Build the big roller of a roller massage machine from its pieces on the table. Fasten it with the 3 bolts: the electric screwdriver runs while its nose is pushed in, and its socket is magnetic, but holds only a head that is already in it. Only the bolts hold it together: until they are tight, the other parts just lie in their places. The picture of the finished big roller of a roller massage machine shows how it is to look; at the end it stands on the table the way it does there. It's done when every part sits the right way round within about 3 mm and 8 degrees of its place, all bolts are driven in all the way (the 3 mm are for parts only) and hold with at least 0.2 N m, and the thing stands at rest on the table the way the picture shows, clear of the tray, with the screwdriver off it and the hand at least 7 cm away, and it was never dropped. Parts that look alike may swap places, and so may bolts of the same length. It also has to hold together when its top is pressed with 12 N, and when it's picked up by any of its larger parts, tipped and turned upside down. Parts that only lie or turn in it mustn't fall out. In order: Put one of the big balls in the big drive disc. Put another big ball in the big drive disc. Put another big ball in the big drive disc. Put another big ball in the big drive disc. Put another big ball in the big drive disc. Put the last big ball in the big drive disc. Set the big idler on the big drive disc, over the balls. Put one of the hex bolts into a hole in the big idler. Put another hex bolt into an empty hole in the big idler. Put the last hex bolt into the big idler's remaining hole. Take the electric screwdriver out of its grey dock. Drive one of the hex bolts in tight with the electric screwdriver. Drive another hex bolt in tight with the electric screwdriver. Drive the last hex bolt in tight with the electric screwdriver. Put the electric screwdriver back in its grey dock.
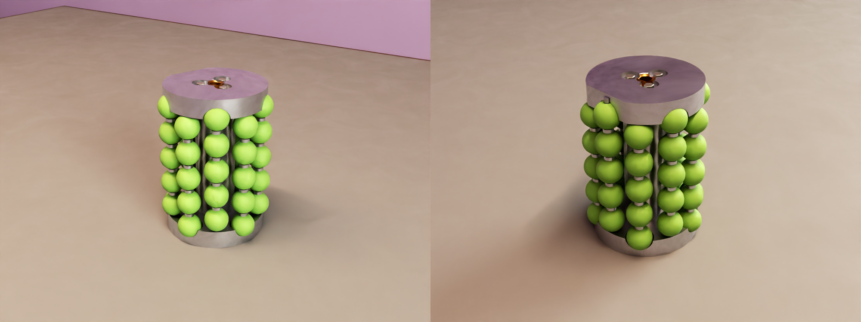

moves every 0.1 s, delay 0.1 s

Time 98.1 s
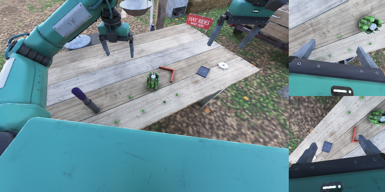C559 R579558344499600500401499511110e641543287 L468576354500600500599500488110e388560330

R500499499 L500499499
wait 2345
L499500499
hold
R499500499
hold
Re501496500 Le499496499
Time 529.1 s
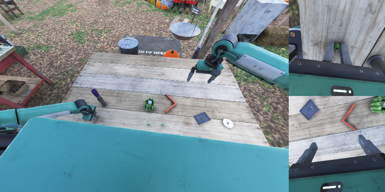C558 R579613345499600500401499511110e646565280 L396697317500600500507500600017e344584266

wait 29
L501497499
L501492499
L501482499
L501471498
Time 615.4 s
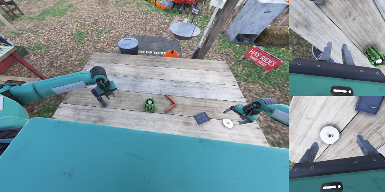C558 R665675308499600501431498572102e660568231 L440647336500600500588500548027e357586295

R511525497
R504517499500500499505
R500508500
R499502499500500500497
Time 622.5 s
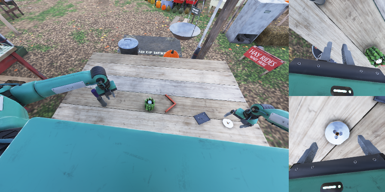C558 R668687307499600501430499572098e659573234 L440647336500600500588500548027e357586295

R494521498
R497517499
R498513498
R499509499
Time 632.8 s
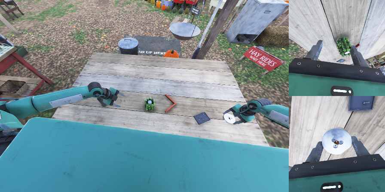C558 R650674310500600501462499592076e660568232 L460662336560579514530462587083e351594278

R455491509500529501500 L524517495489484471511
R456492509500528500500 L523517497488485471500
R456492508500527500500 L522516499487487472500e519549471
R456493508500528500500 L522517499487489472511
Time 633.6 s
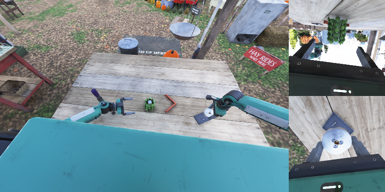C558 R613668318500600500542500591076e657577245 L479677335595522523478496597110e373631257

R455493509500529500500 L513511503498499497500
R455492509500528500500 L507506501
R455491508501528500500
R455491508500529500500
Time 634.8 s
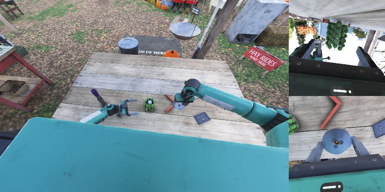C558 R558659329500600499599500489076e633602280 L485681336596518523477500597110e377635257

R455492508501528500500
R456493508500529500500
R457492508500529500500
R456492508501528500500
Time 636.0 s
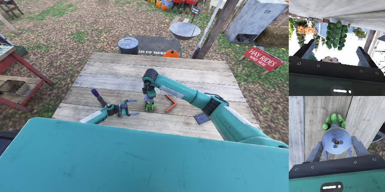C558 R505656340501600499527499404076e587618302 L485681335596518523477500597110e378635256

R499520499
R500510499
R501504499
hold
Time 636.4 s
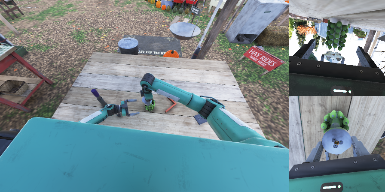C558 R503663340500600499524499403076e586620301 L485681335596518523477500597110e378635257

hold
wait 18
R502499499
R504500499
R505501500500501500500
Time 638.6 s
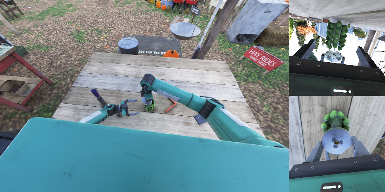C558 R504664340500600499524499403076e587620300 L485681335596518523477500597110e378635257

R506501500
R506501500
R506501500
R506501500
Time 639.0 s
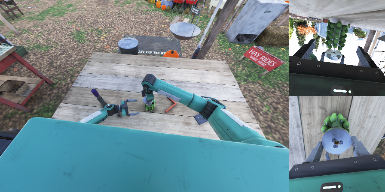C558 R506665341500600499523499403076e588620300 L485681335596518523477500597110e378635257

R506501500
R506501500
R506501500
R506501500
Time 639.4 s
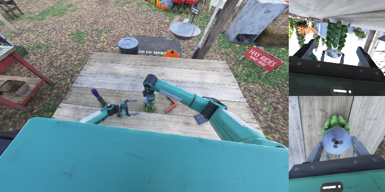C558 R508666341500600499523499403076e590620299 L485681335596518523477500597110e378635257

R505501500
R505502500
R504502499
R502502499
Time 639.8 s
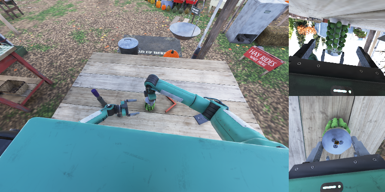C558 R510667342500600499523499403076e591620298 L485681335596518523477500597110e378635257

R501502499
hold
R500500499
R500500499
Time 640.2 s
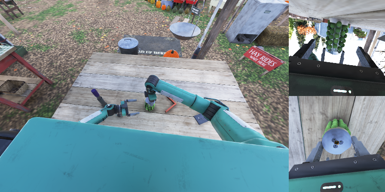C558 R510668342500600499523499403076e591620298 L485681335596518523477500597110e378635257

hold
R501501498
hold
R501502498
hold
R501503498
hold
R501504498
R501505498
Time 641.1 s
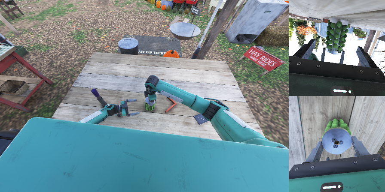C558 R510668342500600500523500403076e591621298 L485681336596518523477500597110e378635257

hold
R501506498
hold
R501508498
R501509498
R501510498
R501499499
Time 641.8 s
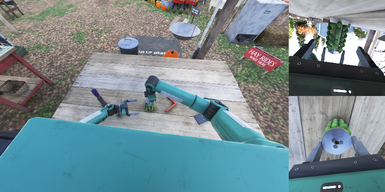C558 R510668342500600500523500403076e591621299 L485681336596518523477500597110e378635257

R501499499499500500500
hold
hold
hold
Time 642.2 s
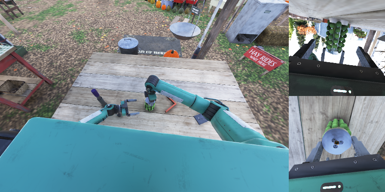C558 R510668342500600500523500403076e591621298 L485681336596518523477500597110e378635257

hold
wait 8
R500499498
R500499497
hold
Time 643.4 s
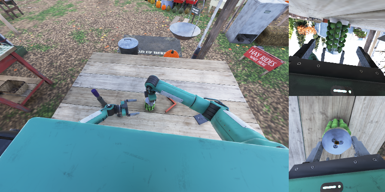C558 R509668341500600500523500403076e591621298 L485681335596518523477500597110e378635257

R501499498
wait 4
R501499499
hold
hold
R501500499
hold
R501501499
hold
R501502499
hold
R501503499
hold
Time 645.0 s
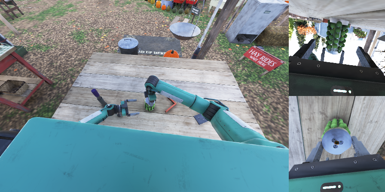C558 R510668341500600500523500403076e591621298 L485681336596518523477500597110e378635257

R501504499
R501505499
R501506499
hold
R501507499
R501508499
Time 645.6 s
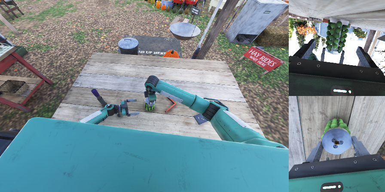C558 R509668342500600500523500403076e591621299 L485681336596518523477500597110e378635257

R501509499
R501499500
R501499499
hold
hold
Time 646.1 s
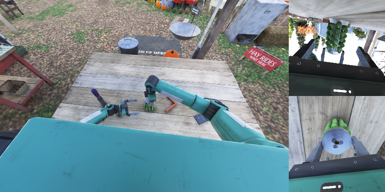C559 R510668341500600499523499403076e591621298 L485681336596518523477500597110e378635256

hold
hold
hold
hold
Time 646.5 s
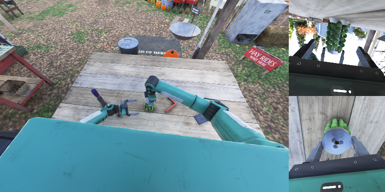C558 R510668341500600500523500403076e591621298 L485681335596518523477500597110e378635256

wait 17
R500499499
hold
R501500499
hold
hold
R501501498
R501502498
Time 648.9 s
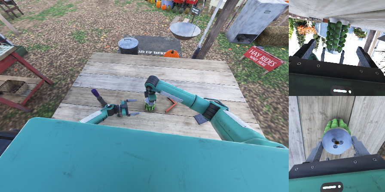C558 R510669341500600500523500403076e591621298 L485681335596518523477500597110e378635257

hold
R501501498
R501501498
R501501498500500500500
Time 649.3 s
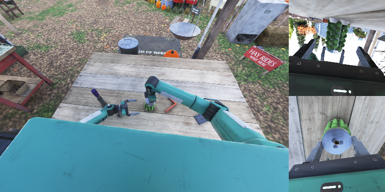C558 R510670341500600500523500403076e592621297 L485681335596518523477500597110e378635256

R501501498
R501501498
R501501499
R501501499
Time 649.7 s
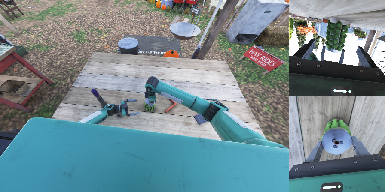C558 R510670341500600500523500403076e592621297 L485681335596518523477500597110e378635256

R501502499
R501502499
R501502499
R501502499
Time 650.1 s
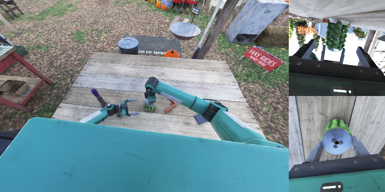C558 R510671341500600500523500403076e591622297 L485681335596518523477500597110e378635257

hold
hold
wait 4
R501502499500500500520
R501500499
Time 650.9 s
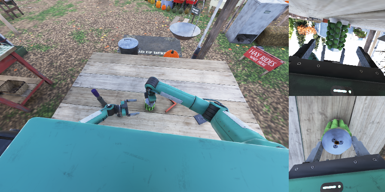C558 R510671342500600500523500403076e591622297 L485681336596518523477500597110e378635257

R501499500
R501497500
hold
hold
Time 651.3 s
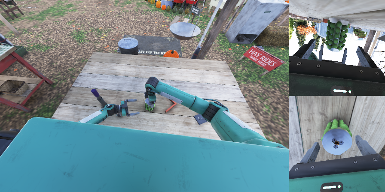C558 R510671341500600500523500403096e591622297 L485681336596518523477500597110e378635257

hold
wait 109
R501495499
R501490499500500500503
R505481499500498500500
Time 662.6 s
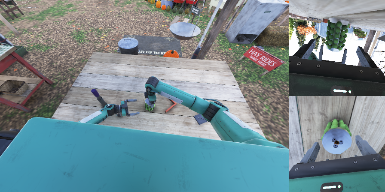C558 R510669342500600500523500403099e592621298 L485681336596518523477500597110e378635257

R510473497500496500492
R521478495500491500500
R533491492500485500495
R541502489500481500500
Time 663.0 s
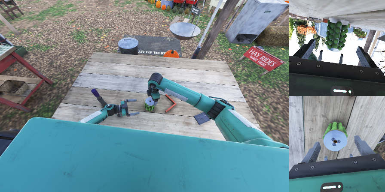C558 R518662340500600500536500407086e600617297 L485681335596518523477500597110e378635257

R543505488500480500496
R543506489499481500500
R543506491499481500496
R543507491500481500500
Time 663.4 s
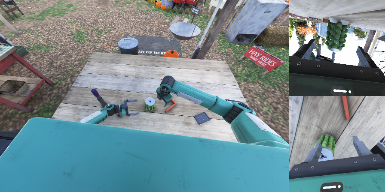C558 R536664336500600500561500421078e616612290 L485681336596518523477500597110e378635257

R543508491500481500495
R543509490500480500500
R543509490500480500496
R543508490499481500500
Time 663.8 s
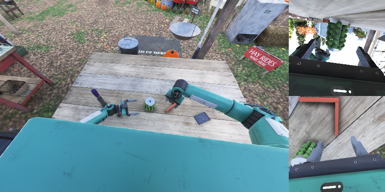C558 R554668333500600500581500441069e630606280 L485681336596518523477500597110e378635257

R543506490499481500496
R542506490500481500500
R541507490500481500495
R541507489500480500500e522480478
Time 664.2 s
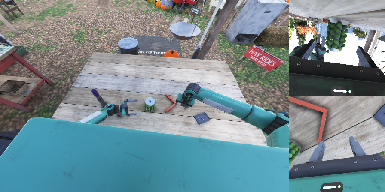C558 R572672329500600500594500466060e641599269 L485681336596518523477500597110e378635257

R542507488500480500496
R542507489500481500500
R542508489500481500496
R542508490500481500500
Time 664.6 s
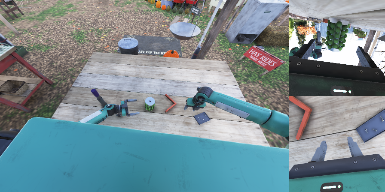C558 R589675325500600500600500494052e649591259 L485681336596518523477500597110e377635257

R541508489500480500495
R540511490500480500500
R540516492500481500500
R531523494500486500500
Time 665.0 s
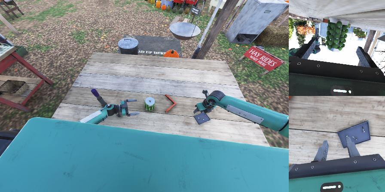C558 R607680321499600500597501523047e654585251 L485681336596518523477500597110e377635257

R520529495500491500500
R509526497500495500500
R503518498
R500508500
